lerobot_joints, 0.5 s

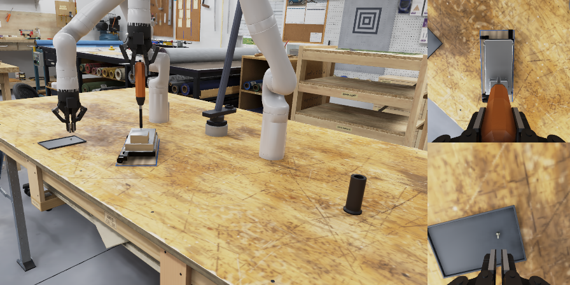R joints 23 41 27 101 -26 44 -87, 527 -288 824, 0 -1 -100, -97 25 0, 6. L joints 25 28 -33 75 15 81 75, 402 -12 1065, 0 0 -100, -75 67 0, 32. Camera 1137 976 1203, -72 -62 -31, -67 74 5
{"right_j1.pos": 22.9, "right_j2.pos": 41.2, "right_j3.pos": 27.4, "right_j4.pos": 101.1, "right_j5.pos": -25.5, "right_j6.pos": 44.0, "right_j7.pos": -86.9, "right_grip.pos": 7, "left_j1.pos": 25.2, "left_j2.pos": 27.9, "left_j3.pos": -32.7, "left_j4.pos": 74.9, "left_j5.pos": 14.8, "left_j6.pos": 81.3, "left_j7.pos": 74.7, "left_grip.pos": 38}

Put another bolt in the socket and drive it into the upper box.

{"right_j1.pos": 22.8, "right_j2.pos": 43.7, "right_j3.pos": 26.8, "right_j4.pos": 101.7, "right_j5.pos": -27.0, "right_j6.pos": 40.9, "right_j7.pos": -87.2, "right_grip.pos": 9, "left_j1.pos": 25.1, "left_j2.pos": 28.6, "left_j3.pos": -32.6, "left_j4.pos": 77.4, "left_j5.pos": 15.2, "left_j6.pos": 78.2, "left_j7.pos": 74.2, "left_grip.pos": 0}
